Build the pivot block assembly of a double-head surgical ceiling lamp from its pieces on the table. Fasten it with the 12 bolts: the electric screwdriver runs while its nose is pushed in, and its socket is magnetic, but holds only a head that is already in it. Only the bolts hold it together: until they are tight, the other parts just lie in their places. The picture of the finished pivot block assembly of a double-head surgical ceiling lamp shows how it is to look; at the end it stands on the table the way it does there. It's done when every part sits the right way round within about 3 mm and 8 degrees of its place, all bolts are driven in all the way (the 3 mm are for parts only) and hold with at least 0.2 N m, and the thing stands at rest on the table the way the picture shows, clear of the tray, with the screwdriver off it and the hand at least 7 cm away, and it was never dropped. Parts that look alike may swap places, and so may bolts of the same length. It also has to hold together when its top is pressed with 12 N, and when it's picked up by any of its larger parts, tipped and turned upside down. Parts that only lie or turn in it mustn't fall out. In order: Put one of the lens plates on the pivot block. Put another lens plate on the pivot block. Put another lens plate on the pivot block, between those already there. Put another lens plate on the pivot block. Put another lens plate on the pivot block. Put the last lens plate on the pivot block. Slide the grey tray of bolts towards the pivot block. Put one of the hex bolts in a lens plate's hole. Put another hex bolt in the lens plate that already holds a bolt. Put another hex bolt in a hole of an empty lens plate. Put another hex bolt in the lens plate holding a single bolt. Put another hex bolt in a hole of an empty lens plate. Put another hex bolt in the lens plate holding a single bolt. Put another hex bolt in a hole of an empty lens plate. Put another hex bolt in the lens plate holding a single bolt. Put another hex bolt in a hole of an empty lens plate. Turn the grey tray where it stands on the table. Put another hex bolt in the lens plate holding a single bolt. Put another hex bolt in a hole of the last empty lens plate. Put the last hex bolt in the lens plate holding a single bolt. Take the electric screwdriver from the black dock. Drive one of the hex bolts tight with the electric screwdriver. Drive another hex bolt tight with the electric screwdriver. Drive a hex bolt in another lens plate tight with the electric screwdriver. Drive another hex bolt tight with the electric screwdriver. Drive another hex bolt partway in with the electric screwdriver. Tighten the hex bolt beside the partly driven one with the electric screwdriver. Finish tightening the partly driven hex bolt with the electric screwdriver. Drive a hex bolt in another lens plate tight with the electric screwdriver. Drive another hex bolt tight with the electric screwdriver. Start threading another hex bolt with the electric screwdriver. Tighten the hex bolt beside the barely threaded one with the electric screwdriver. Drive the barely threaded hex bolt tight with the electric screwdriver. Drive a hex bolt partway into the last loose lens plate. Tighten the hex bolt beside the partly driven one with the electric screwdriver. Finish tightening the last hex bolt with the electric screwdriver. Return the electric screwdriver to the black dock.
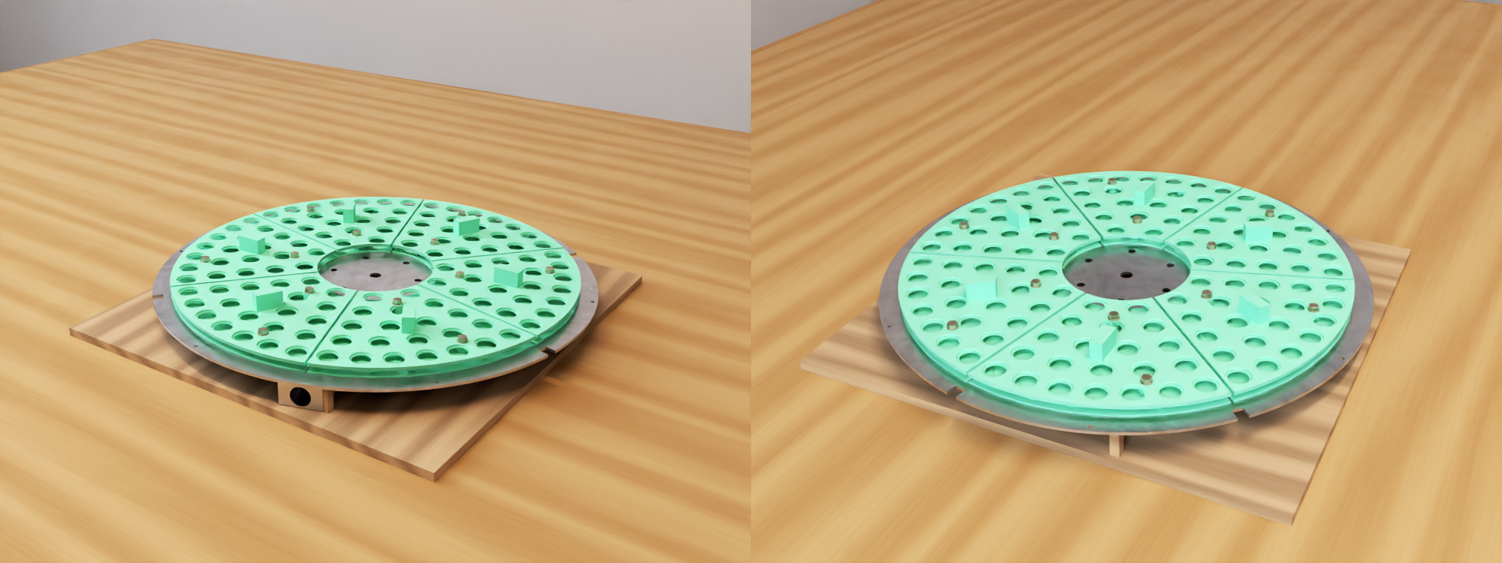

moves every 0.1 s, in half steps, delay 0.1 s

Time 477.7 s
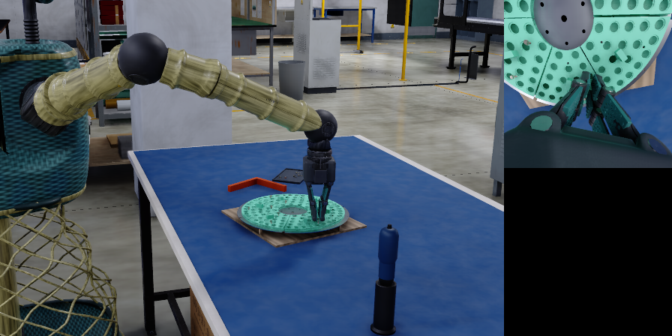C516 R543648661500600500600500500006e438543624

R500502500
R499502502
R499502502
hold
hold
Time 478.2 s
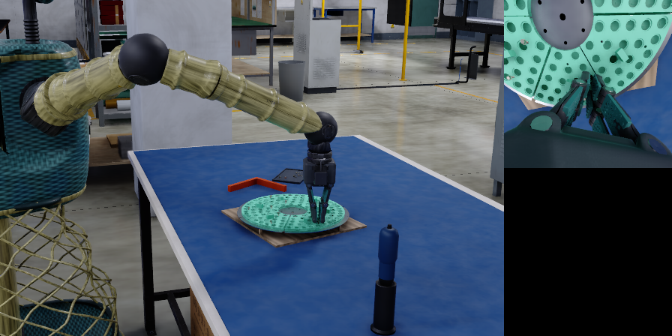C516 R543649661500600500600500500006e439543624

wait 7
R499498502500500500507
hold
hold
hold
hold
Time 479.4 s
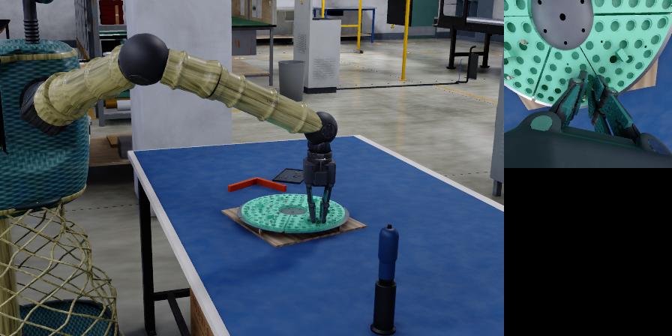C516 R543649661500600500600500500013e439543624

hold
R499494502
R499488502
R499480502500500500513
R500476500
R500476500500500500519
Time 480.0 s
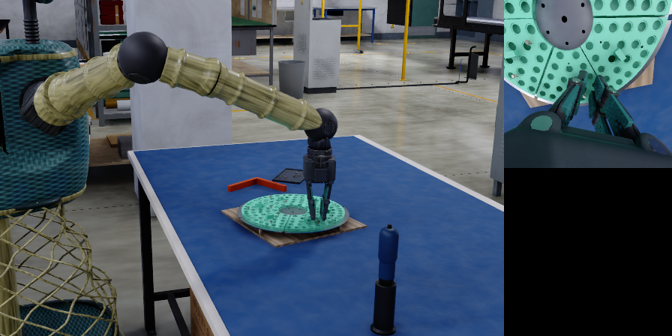C516 R543645661501600500600499500027e438542624

R500480500
R497480501e494500494
R497484501
R499488502
hold
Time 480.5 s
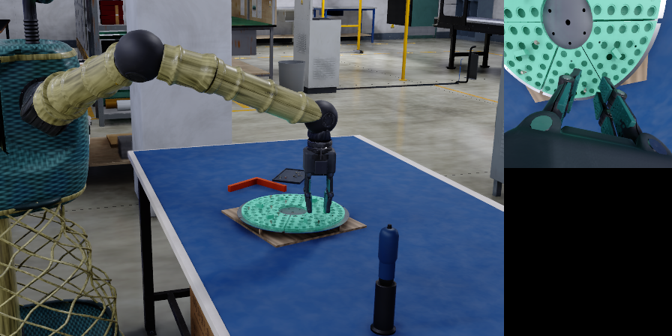C516 R543641661500600500600500500034e436541624

hold
hold
hold
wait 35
R500496500
hold
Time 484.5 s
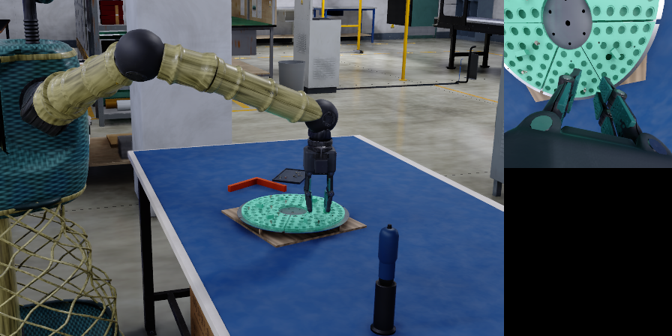C516 R543641661500600500600500500034e437541624

R499496502
R497494505500496500500
R496494511502490501500
R493494519503482499500
R493494528503474499500
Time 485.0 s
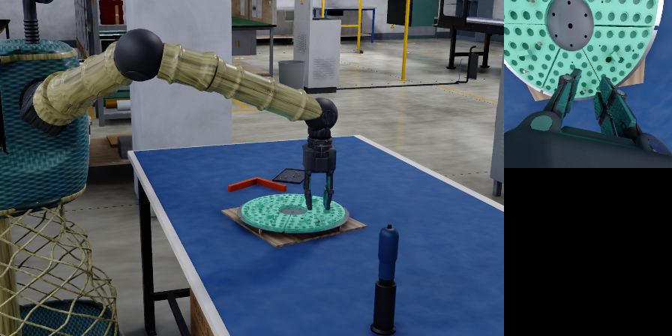C516 R543640663500600501600500507034e436541623

R490494538504464500500
R488494544503456502500e504510500
R487496550505448503500
R487498555507440504505
R488498557507438504500e516508509
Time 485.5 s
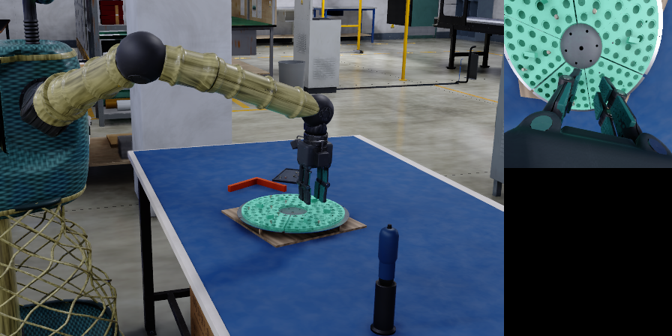C516 R540639675497600505587500550035e438542624

R488496557505438503500
R490496554505436503497
R490496554506436506500e524506523
R491498552505438507500
R494498554503438506500
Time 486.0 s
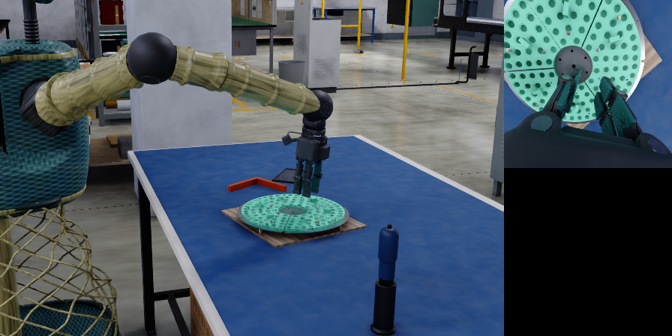C516 R537639690489599506544500590035e444543630

R496496555501436505500e533498535
R496498555501436505500
R498498552500438507505
R500498553500438507500e533498547
R500496556500438507500
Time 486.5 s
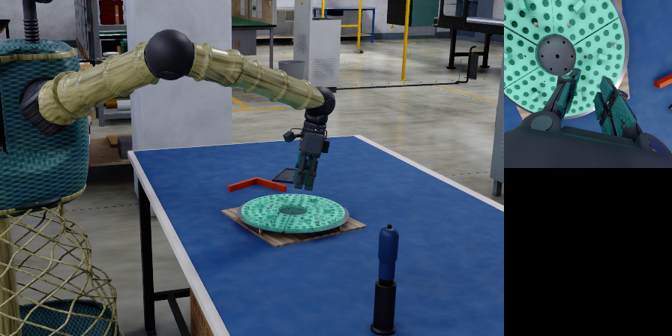C516 R536638704482598498486500599040e453542641

R500498553499436506500
R503498555497436505500e532496553
R505498556496438507500
R506498557494438506500
R505498559495438504503e527494553
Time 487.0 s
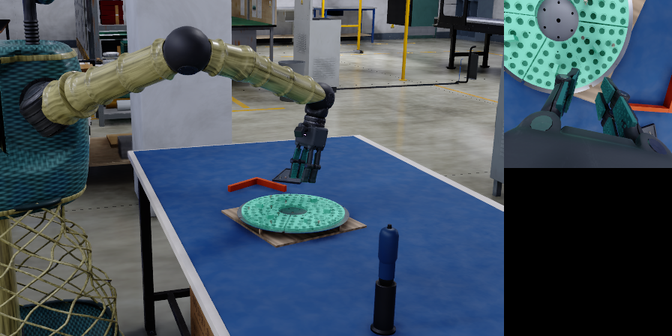C516 R538638719481597483432499574040e461541657

R504498560495436504500
R505498559494436503497
R505498563495438501500e518494552
R506496566495438501496
R507498564493436500500
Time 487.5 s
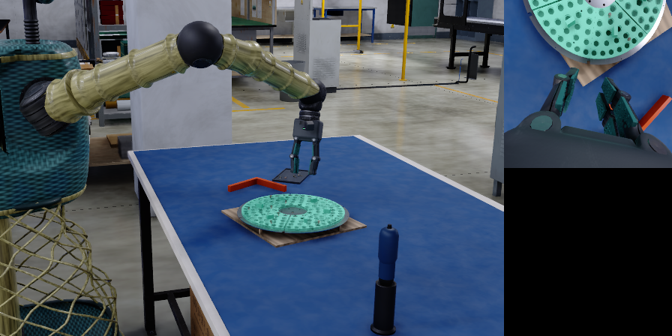C516 R539638736492595470403499523043e467539671

R508498567494436499506e513494545
R507498568494436499500
R505498567494438499500
R507496568495438497500e507492536
R506496570495438497500
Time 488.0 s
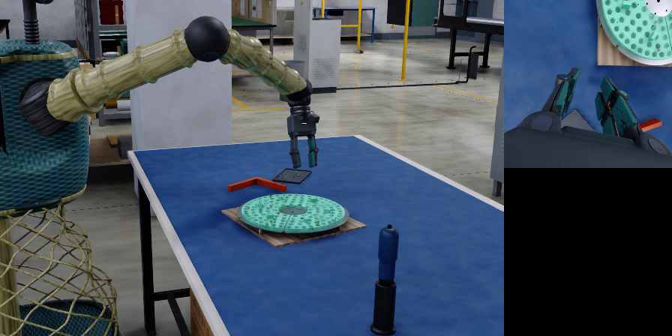C516 R541637754513593465407500464039e470537683

R505498567495436497504e505496528
R504498569494436494500
R502500573497438494500e502496520
R499500573497438494500
R500506564497442494500e505504512
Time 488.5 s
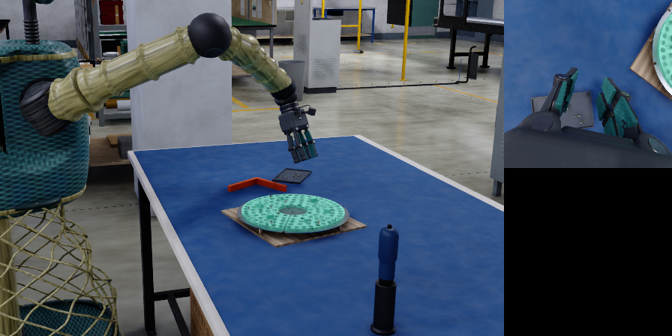C516 R542637773535590475443500418043e471535691

R499512557499448495500
R500520548500458496503
R499526538500466496500
R499530530501476498495e510520503
R499532518501484498500
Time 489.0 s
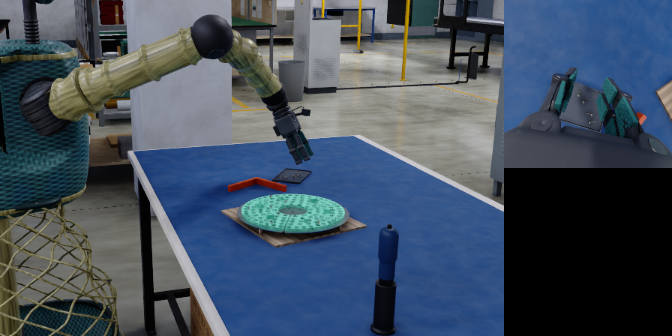C516 R542643786545589489476499403046e473538694

R500532507
R498530503
R499520502
R500514500
R498508499
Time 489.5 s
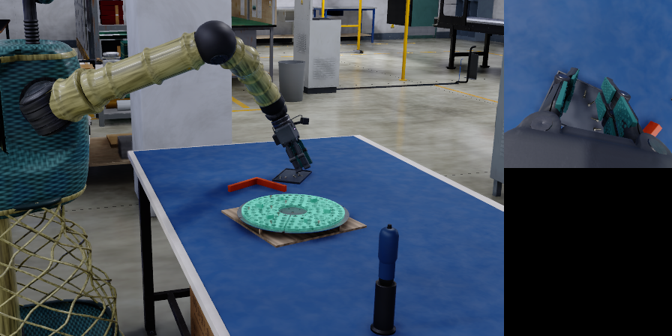C516 R542650787546588490480500402042e474541695

R498504499
R500500500500498500500
R500500500e501506494
hold
hold
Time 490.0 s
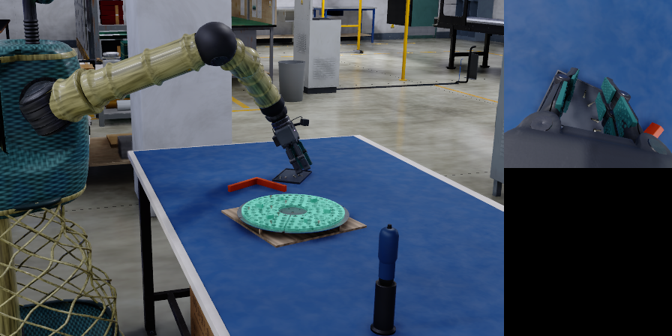C516 R542650787546588491481500402042e475542694

hold
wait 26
R500500500500500500468
hold
R500502500
R499504502
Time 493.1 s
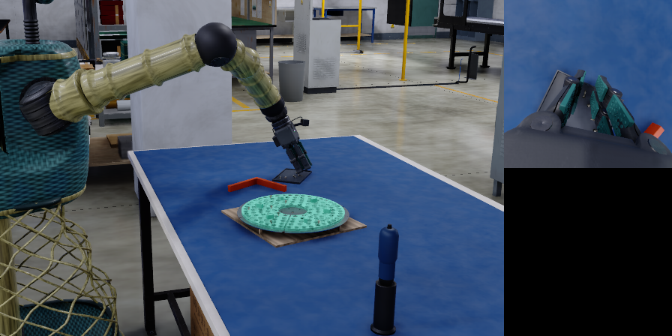C516 R542650787546588491481500402010e475542694

R497506501
R498506499
R500506500
R500508500
R500508500
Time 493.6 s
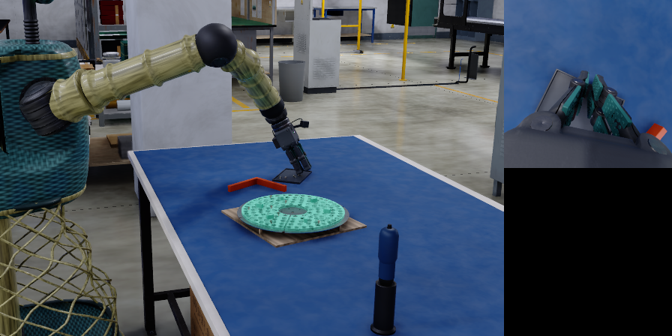C516 R542652787546588491481500402010e475542695

R500508500
R500506500
R499504502
R500500500
hold
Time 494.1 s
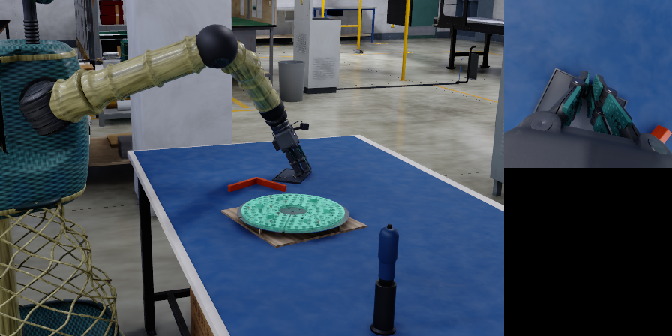C516 R542654787546588491481500402010e475543695

R500500500
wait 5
R499500502500500500496
hold
hold
hold
R500498500
R500496500
R500492500
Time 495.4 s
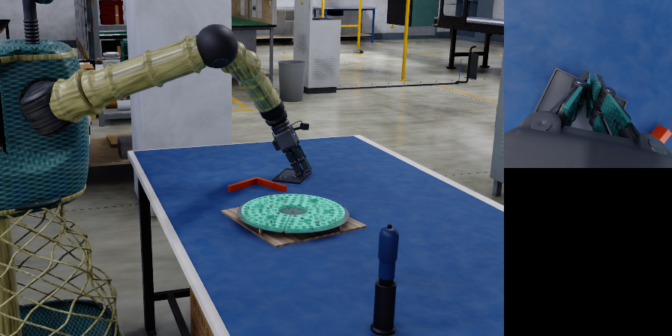C516 R542654787546588491481500402007e475543696

R498490499
R498488499
R500490500
R500492500
hold
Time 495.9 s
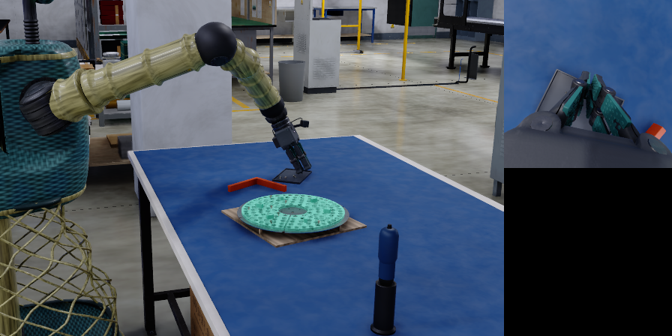C516 R542651786546588491481500402007e475541695

hold
R499500502
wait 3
R500500500
R497500501
R491500504
R482500508
R470500513
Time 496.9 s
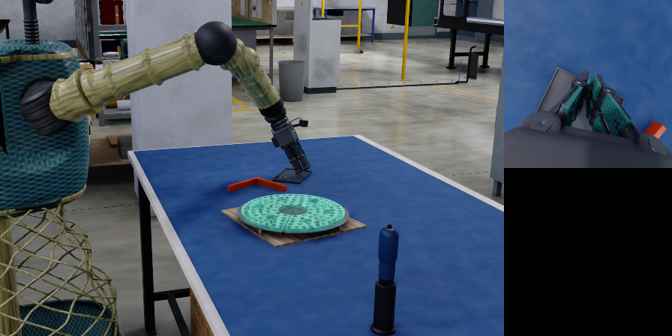C516 R540651787546588491480500402007e474541696

R465500512e499496502
R472502509
R484504504
R494506503
R498508503
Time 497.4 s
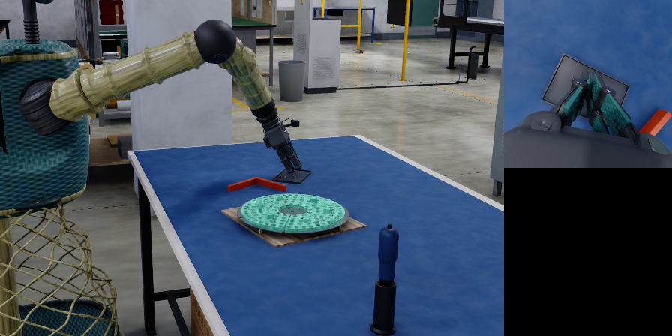C516 R534652789546588491480500402007e474540696

R499508502
R498506499
R498504499
R500502500500498500505
hold
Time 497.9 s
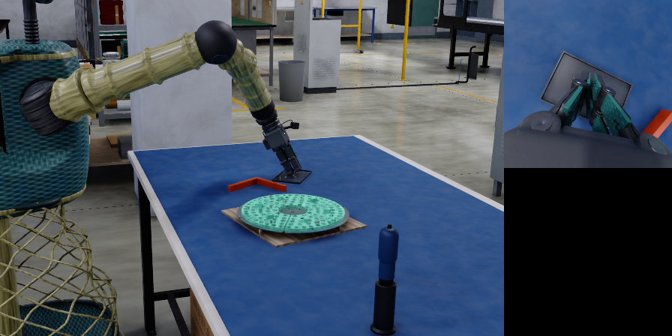C516 R534654789546588491481500402007e475540697

hold
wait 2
R499496502
R498492499
hold
R500496500
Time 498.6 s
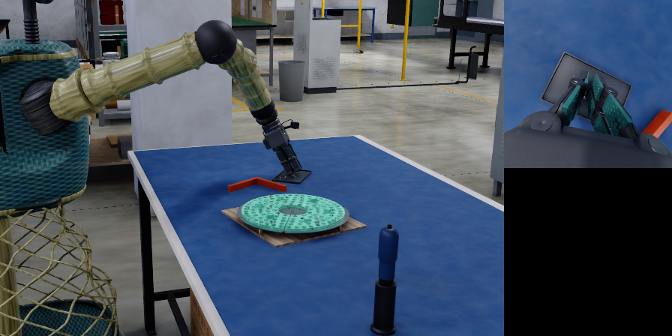C516 R534653789546588491481500402012e474540696

R500496500
R499494502499500497500
R497492501498500492500
R497490501496500484514
R496490502495500472500e495486520
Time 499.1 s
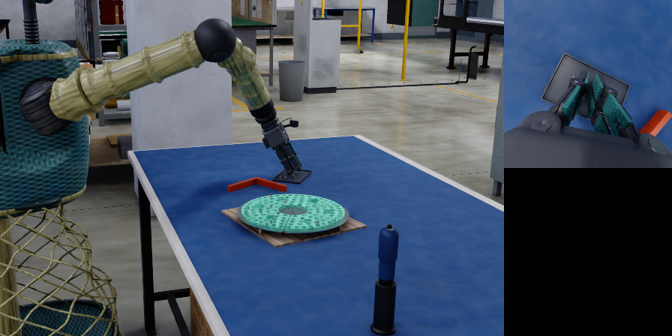C516 R534652789550586490481500402012e474538698

R494492503493502464520
R490494501490502453500e499488550
R489492503490500446507
R486496504489500443500e506504573
R489498503489500447500
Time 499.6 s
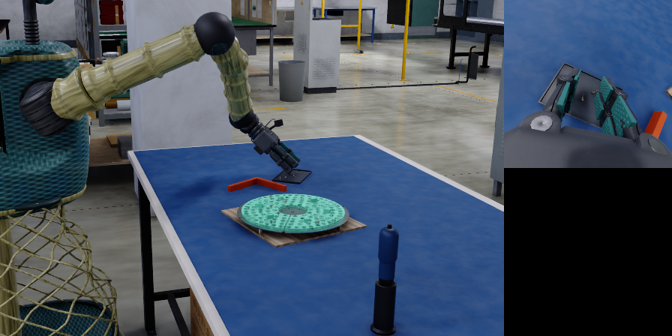C516 R532649789579559485481500402038e474536711

R489502503491500456503
R492500502493500464500e506522557
R492500502496500475500
R495502501497500485500
R497500501498502492500
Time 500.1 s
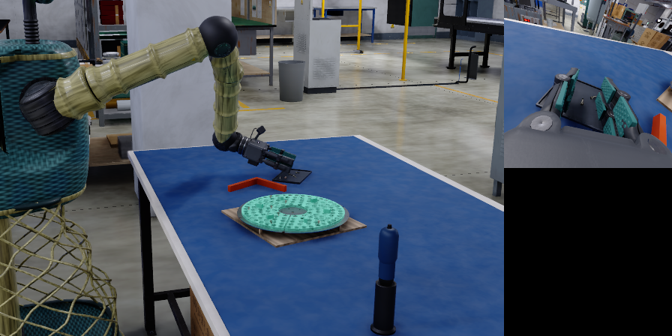C516 R530650790594529483482501402042e475540724

hold
R500500500
hold
hold
hold
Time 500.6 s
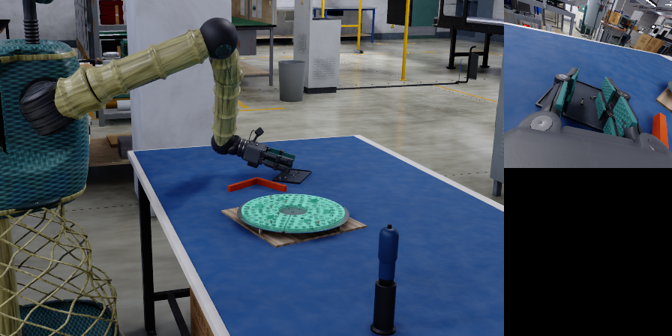C516 R530650790594527482481500402042e475540725

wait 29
R500500500500500500468
hold
R500502500
R499504502
R499506502
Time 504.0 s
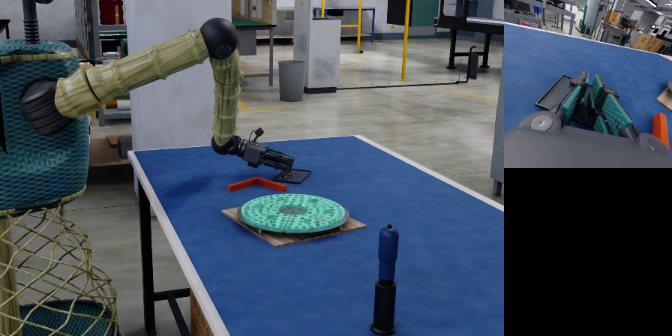C516 R530650790594527482481500402010e475540726

R499506502
R500504500
R500506500
R500508500
R497508501
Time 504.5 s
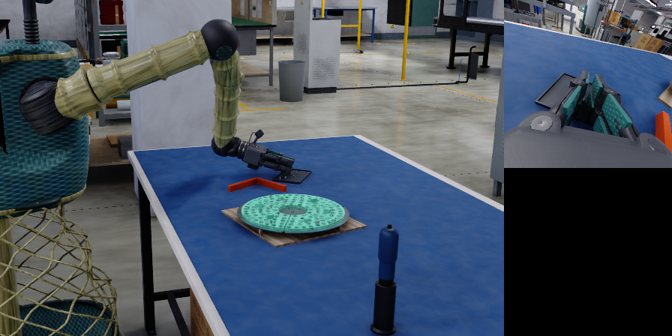C516 R530652790594527482481500402010e475542727

R497508501
R500506500
R502504501
R500504500
R500500500
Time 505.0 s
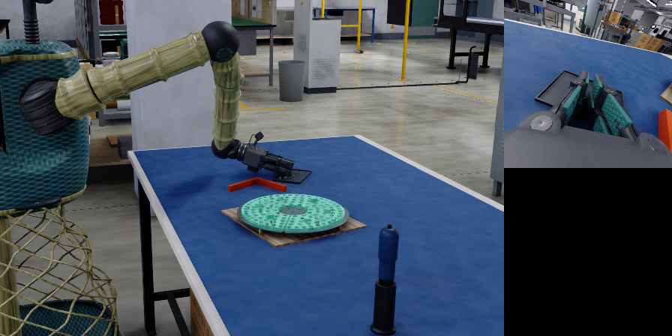C516 R530653790595527482481500402010e476543727

hold
hold
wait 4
R499500502500500500490
hold
hold
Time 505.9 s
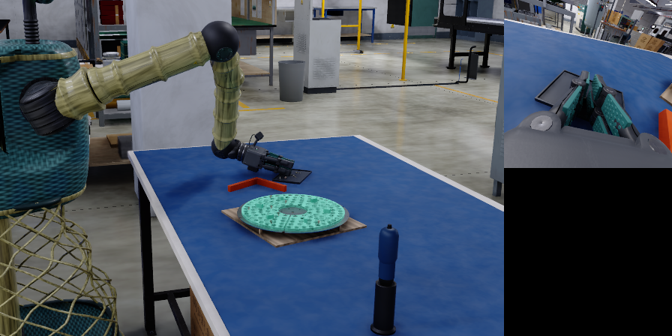C516 R529653790595527482481500402006e476543728

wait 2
R500498500
R500494500
R500490500
R498486499
R498482499
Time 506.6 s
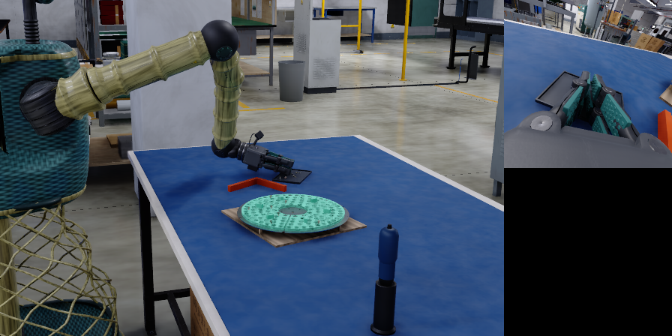C516 R530652790595527482481500402006e475541727

R500478500
R500482500
hold
hold
hold
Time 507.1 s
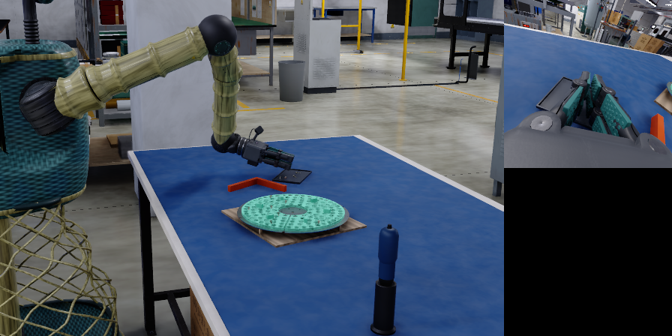C516 R529648790594527482481500402006e474538726

hold
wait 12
R499496502
R499490502
R500482500e498492492
R499476497
